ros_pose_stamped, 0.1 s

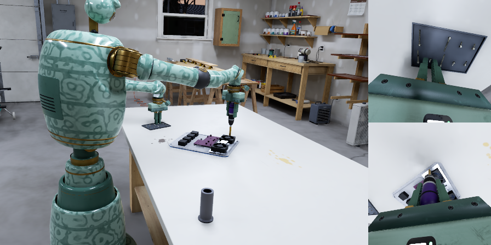R 634 -378 147, 0 0 -100, -7 -100 0, 32. L 557 92 15, 1 0 -100, -97 24 -1, 11. Base. Camera -716 -1223 557, 72 63 -28, 66 -75 4
right_pose: {position: {x: 0.6342, y: -0.3781, z: 0.1470}, orientation: {x: -0.999, y: 0.034, z: 0.000, w: 0.001}}
right_gripper: {position: 0.0321}
left_pose: {position: {x: 0.5568, y: 0.0922, z: 0.0150}, orientation: {x: -0.615, y: 0.789, z: -0.003, w: 0.001}}
left_gripper: {position: 0.0110}
base: {forward: 0.0000, left: 0.0000, turn_left: 0.000}

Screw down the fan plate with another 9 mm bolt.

right_pose: {position: {x: 0.6346, y: -0.3783, z: 0.1424}, orientation: {x: -0.999, y: 0.035, z: 0.000, w: 0.002}}
right_gripper: {position: 0.0001}
left_pose: {position: {x: 0.5572, y: 0.0920, z: 0.0137}, orientation: {x: -0.615, y: 0.789, z: -0.002, w: 0.001}}
left_gripper: {position: 0.0111}
base: {forward: 0.0001, left: 0.0002, turn_left: 0.000}
